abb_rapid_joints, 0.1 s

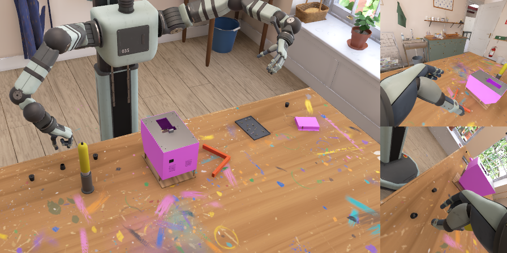R joints 122 23 -44 83 -70 -38 -85, 426 -406 127, 0 -12 -99, 9 99 -12, 19, tips 12 17 105, 13 61 105, 5 36 62, -8 34 56. L joints 140 57 22 61 -11 -71 -10, 550 377 390, -16 -77 -61, -98 21 0, 81, tips 13 10 103, 18 -89 104, 3 -89 105, -11 -90 102. Torso joints 706. Base. Camera 1664 -603 1218, -67 40 -63, 47 88 7
T_ROB_R: MoveAbsJ [121.8,23.4,-43.9,82.9,-69.6,-37.7,-85.1], vmax, fine, tool0;
T_ROB_R: g_MoveTo 18.5;
T_ROB_R: Set_thumb [12.1,17.4,104.6];
T_ROB_R: Set_index [12.7,60.6,105.4];
T_ROB_R: Set_middle [5.5,36.5,62.4];
T_ROB_R: Set_ring [-8.1,33.9,56.0];
T_ROB_L: MoveAbsJ [140.2,57.0,22.0,60.7,-10.9,-71.0,-9.8], vmax, fine, tool0;
T_ROB_L: g_MoveTo 80.6;
T_ROB_L: Set_thumb [12.6,10.3,103.3];
T_ROB_L: Set_index [17.7,-89.0,104.3];
T_ROB_L: Set_middle [3.4,-89.5,105.3];
T_ROB_L: Set_ring [-10.6,-90.1,102.1];
Set_torso [705.7];
Set_base [0.0,0.0,0.0];

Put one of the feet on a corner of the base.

T_ROB_R: MoveAbsJ [116.5,31.3,-41.3,80.1,-70.0,-35.7,-86.5], vmax, fine, tool0;
T_ROB_R: g_MoveTo 18.1;
T_ROB_R: Set_thumb [12.1,17.5,104.6];
T_ROB_R: Set_index [12.5,60.2,105.4];
T_ROB_R: Set_middle [5.5,36.5,62.5];
T_ROB_R: Set_ring [-8.1,33.9,56.1];
